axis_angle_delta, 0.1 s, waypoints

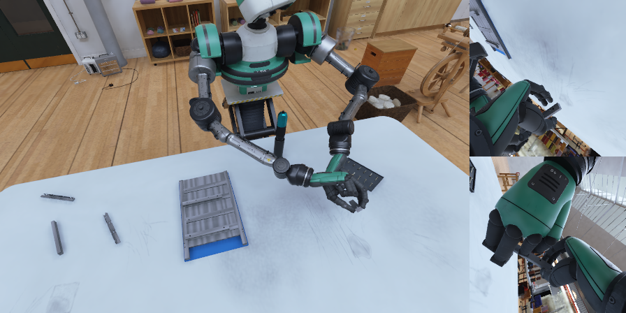R 740 81 155, 83 34 -45, -4 83 56, 11, tips 16 35 124, 24 61 125, 6 61 125, -11 43 56, -22 42 51. L 680 121 95, 88 28 -38, -3 84 54, 31, tips 15 -24 124, 24 -70 126, 6 -70 126, -10 -40 65, -21 -39 59. Base. Camera 994 -287 694, -69 12 -71, 22 97 -5

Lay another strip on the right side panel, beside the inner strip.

right position: 0.0 0.0 0.0; gripper: 0.0; thumb: 0.0 0.6 -0.2; index: -0.1 -0.4 -0.1; middle: 0.0 -0.4 -0.1; ring: 0.0 0.0 0.0; little: 0.0 0.0 0.0
left position: -1.3 -0.4 0.6; rotation: -0.59 0.54 0.61 0.9; thumb: 0.0 0.0 0.1; index: 0.0 0.0 0.0; middle: 0.0 0.1 0.0; ring: 0.0 -0.1 0.0; little: 0.0 0.0 -0.2
base: 0.0 0.0 0.0
